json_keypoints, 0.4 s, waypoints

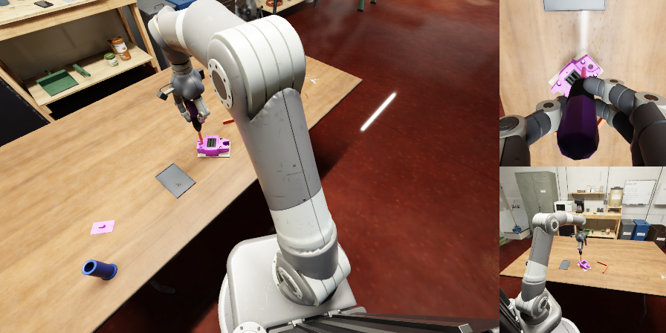R 619 223 214, 2 -2 -100, 83 56 1, 22, tips 0 -26 175, 30 9 175, 0 19 177, -30 100 175. Base. Camera 11 144 723, 56 -11 -82, -19 -98 0
{"arm": {"points": [616.2, 225.6, 333.9, 601.3, 211.1, 213.9, 636.3, 234.7, 214.1], "thumb": [0.0, -26.2, 174.7], "index": [30.3, 9.1, 175.2], "middle": [0.0, 19.3, 176.7], "ring": [-30.3, 99.6, 174.8]}, "base": [0.0, 0.0, 0.000]}

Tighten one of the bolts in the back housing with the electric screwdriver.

{"arm": {"points": [601.1, 179.4, 323.8, 594.7, 195.0, 204.3, 617.4, 209.8, 208.1], "thumb": [0.0, -4.7, 166.5], "index": [30.3, 3.1, 172.8], "middle": [0.0, -9.6, 161.8], "ring": [-30.3, 99.3, 174.9]}}
